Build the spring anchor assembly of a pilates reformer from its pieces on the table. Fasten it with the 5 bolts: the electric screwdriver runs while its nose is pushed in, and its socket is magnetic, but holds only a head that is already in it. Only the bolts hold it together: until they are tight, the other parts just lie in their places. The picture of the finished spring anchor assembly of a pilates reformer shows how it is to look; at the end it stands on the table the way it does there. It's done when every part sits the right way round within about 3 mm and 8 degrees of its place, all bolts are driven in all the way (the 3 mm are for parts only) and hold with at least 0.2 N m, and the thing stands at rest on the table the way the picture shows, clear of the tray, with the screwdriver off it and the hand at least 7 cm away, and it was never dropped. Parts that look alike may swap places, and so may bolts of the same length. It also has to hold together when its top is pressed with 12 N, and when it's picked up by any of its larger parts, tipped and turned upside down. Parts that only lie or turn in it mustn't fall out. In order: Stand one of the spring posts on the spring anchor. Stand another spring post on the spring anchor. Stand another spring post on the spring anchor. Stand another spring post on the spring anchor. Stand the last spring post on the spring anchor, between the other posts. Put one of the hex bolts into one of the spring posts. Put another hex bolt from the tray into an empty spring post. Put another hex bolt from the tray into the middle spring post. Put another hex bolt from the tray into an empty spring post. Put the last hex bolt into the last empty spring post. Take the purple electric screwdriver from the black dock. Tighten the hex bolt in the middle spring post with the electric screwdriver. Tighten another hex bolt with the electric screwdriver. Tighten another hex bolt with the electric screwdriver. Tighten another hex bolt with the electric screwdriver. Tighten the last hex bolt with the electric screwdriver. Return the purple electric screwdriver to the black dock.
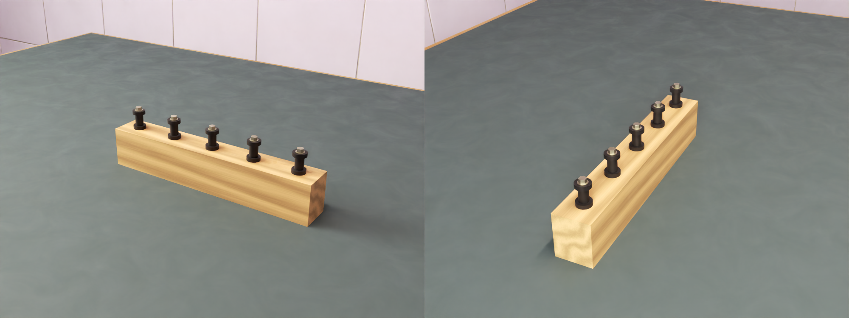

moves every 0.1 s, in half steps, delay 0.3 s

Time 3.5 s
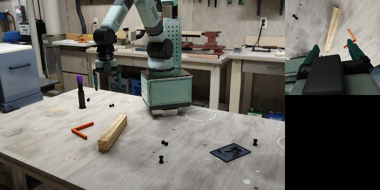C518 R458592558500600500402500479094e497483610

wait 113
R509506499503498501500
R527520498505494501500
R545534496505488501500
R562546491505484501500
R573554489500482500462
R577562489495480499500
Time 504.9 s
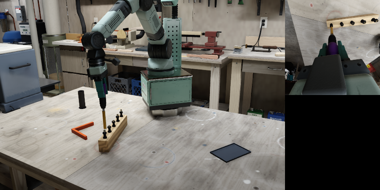C518 R455593537510599499514500599035e498495591

R500506500
R502506499
R500506500
R498508501
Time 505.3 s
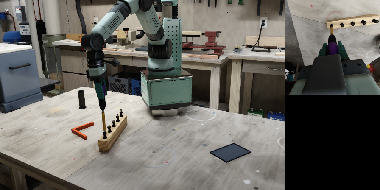C518 R455595537510599499514500599035e497496590

R498510501
hold
R498508501
hold
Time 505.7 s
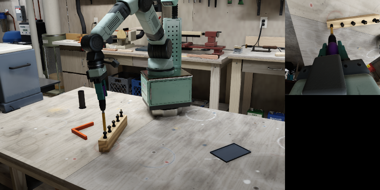C518 R455596537511599498514500599035e497497590

hold
hold
hold
hold
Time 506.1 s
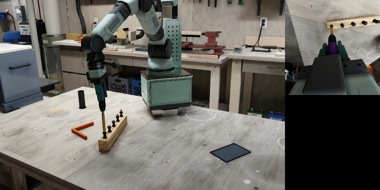C518 R455596537510599499514500599035e497497589

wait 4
R500506500
R501508502
R501508502
R501508502
hold
R500508500
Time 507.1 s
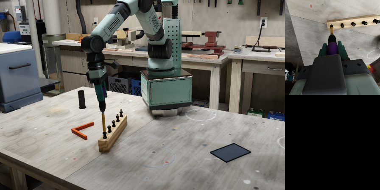C518 R455597537510599499514500599035e497497589

hold
R503508501
R503508501
hold
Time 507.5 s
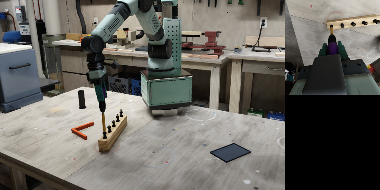C518 R455597537510599499514500599035e497497589

hold
hold
R500506500
hold
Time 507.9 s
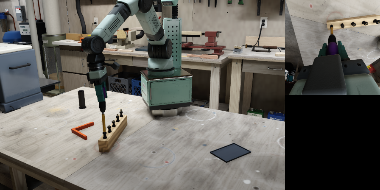C518 R455597537510599499514500599035e497497589

R500508500
hold
R503508501
hold
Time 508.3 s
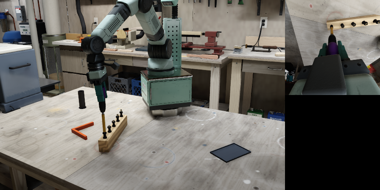C518 R455598537510599499514500599035e497497589

R501508502
hold
hold
hold
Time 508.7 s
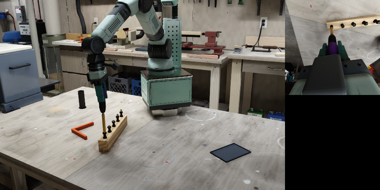C518 R455598537510600499514500599035e497497589

hold
hold
hold
hold
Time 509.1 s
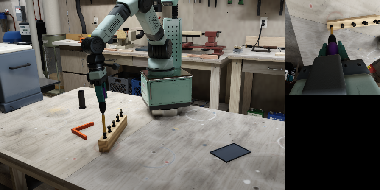C518 R455598537510599499514500599035e497497589

R501508502
hold
hold
hold
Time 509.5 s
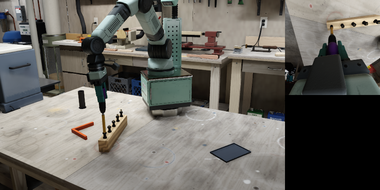C518 R455598537510599499514500599035e497497589

hold
hold
hold
R500504500
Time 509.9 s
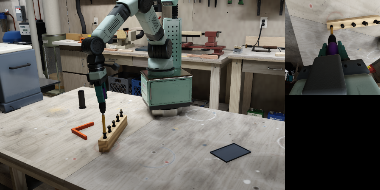C518 R455598537510599499514500599035e496497589

R500500500
R500498500
hold
hold
hold
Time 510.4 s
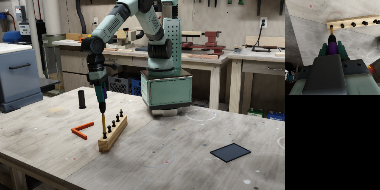C518 R455598537510599499514500599035e496497589

hold
hold
hold
hold
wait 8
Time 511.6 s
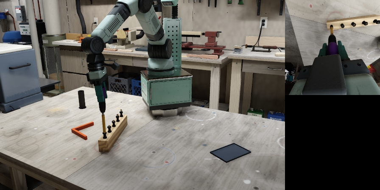C518 R455598537510599499514500599035e497497589

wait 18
R501500502500498500500
R503500501500494500500
R503490501500494500500
R501478502
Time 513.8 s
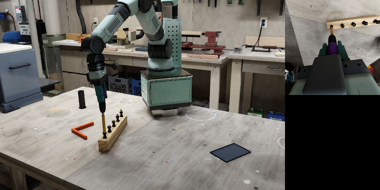C518 R455598537510599499514500599035e497497589

R498476501500498500500
R498486501
hold
hold
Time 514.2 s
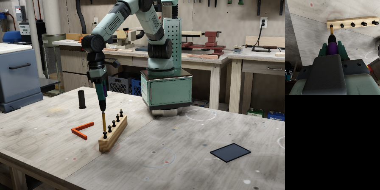C518 R455595537510599499511500599035e497496590

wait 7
R501496502
R503486510
R506478522
R511480542
R517490562
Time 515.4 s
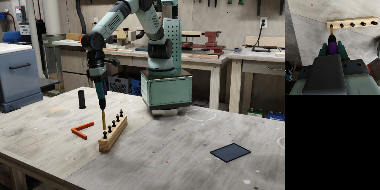C518 R455594537510599499510500599035e497496591

R522496580
R526498589
R524498593
R521496590
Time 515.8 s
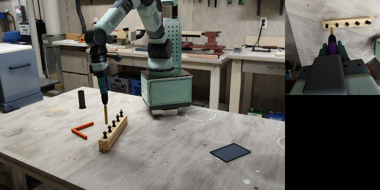C518 R457591546510599499510500599035e500489597

R520496584
R521498578
R519500566
R513502553
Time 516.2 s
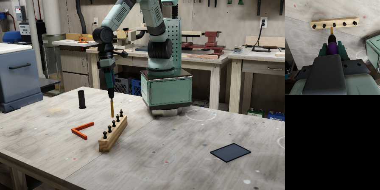C518 R462591566510599498510501599035e504481610

R509508534
R504510519
R502506508
hold
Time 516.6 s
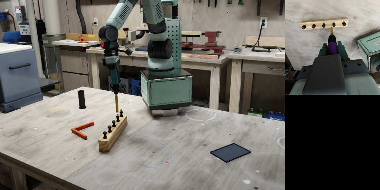C518 R466591581510599499510500599035e507477619

hold
hold
hold
hold
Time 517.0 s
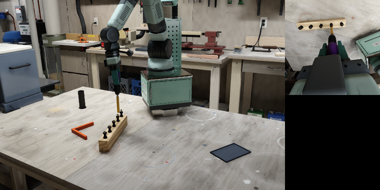C518 R467593584510599499510500599035e506476620

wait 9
R497500499
R494504501
R494506501
R497508499
R500508500
R500506500
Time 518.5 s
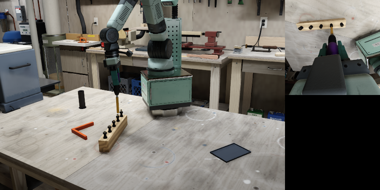C518 R466594584510599499510500599035e506477619

R500506500
R500504500
R500506500
R500508500
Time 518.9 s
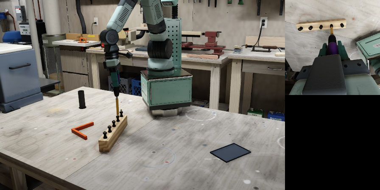C518 R466595584510599499510500599035e505477618

hold
R503506501
hold
R500504500
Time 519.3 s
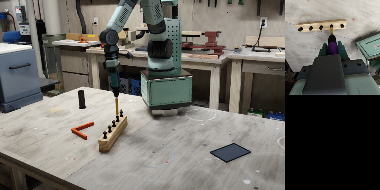C518 R465596584509600499510500599035e505478617

R499502503
hold
hold
hold
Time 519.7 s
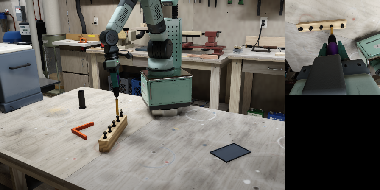C518 R466596584510600499510500599035e505478617

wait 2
R500502500
R500504500
R500508500
R500508500
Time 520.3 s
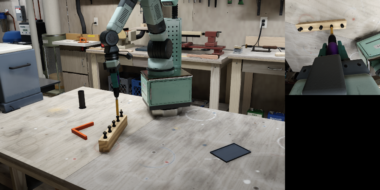C518 R466596584510600499510500599035e505478617

R500508500
hold
R501506502
hold
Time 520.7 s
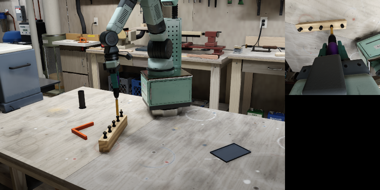C518 R465597584510599499510500599035e504478617

R500506500
R500508500
hold
hold
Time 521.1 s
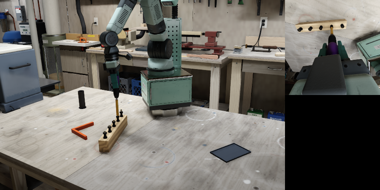C518 R465597584510599499510500599035e504478617

hold
R501508502
hold
hold
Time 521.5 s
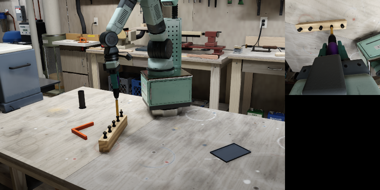C518 R465598584510599499510500599035e504478616

R500508500502500499500
hold
hold
hold
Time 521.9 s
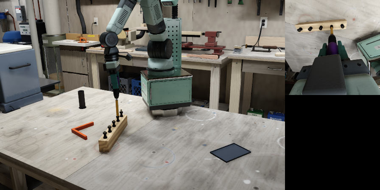C518 R465598584510599499510500599035e504478616

R503506501
hold
hold
R503508501
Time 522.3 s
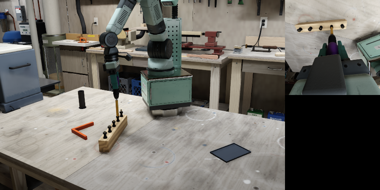C518 R465598584510599499510500599035e503479616

hold
hold
R501506502
hold
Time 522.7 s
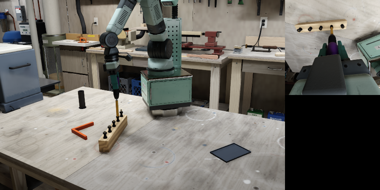C518 R465598584510599499510500599035e504479616

hold
R503506501
hold
hold
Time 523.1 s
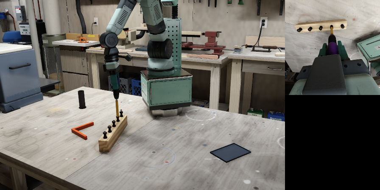C518 R465599584510599499510500600035e503479616

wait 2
R501504502
R501500502
R503498501
hold
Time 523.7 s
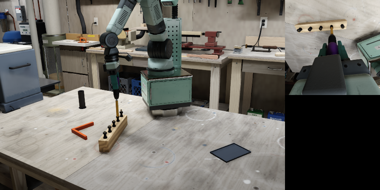C518 R465599584510599499510500599035e503479616

hold
hold
hold
hold
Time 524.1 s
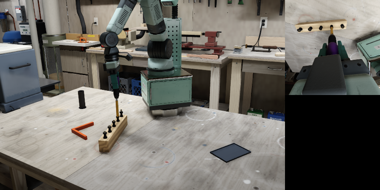C518 R465598584510600499510500599035e504478616

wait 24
R503502501499496498500
R503498501499492498500
R501492502
R501484502
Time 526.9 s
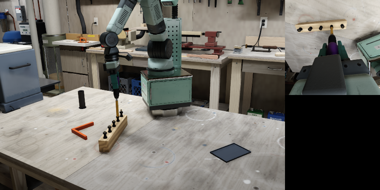C518 R465598584510600499510500599035e504478616

R500478500502500499500
R502476503
R503474510
R509476523
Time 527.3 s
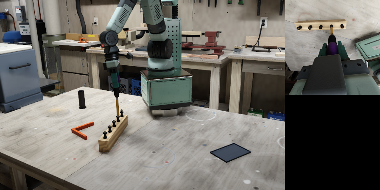C518 R466596584511599499507500600035e504478617

R515484545
R518492557
R515498556
R513504546
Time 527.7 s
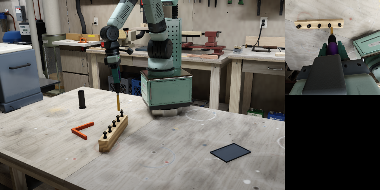C518 R467591588511599500507500600035e507476622

R509510527500500500500
R504512511
hold
R500500500
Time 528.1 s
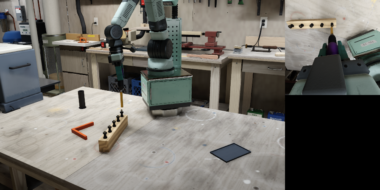C518 R470592599511599499507500600035e510473630

hold
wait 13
R497500499
R495504499
R492506498
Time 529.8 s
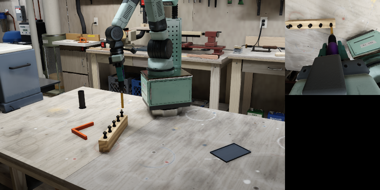C518 R471593600511599499507500600035e510473630

R493506500
R497506502
R500506500
R501506497
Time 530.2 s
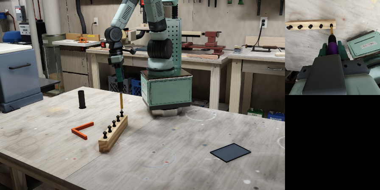C518 R470594599511599499507500600035e509474629

R499506498
R500506500
R501508502
R502510503
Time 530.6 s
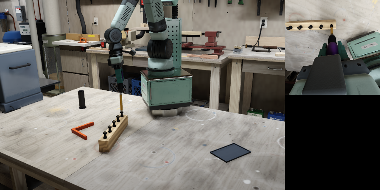C518 R469595599510599499507500600035e508474627

hold
hold
hold
hold
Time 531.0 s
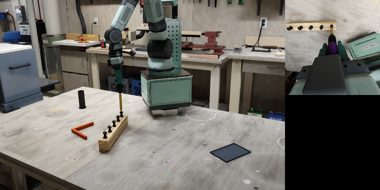C518 R469596599510600499507501600035e507474627

hold
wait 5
R502506499
R502508499
R502508499
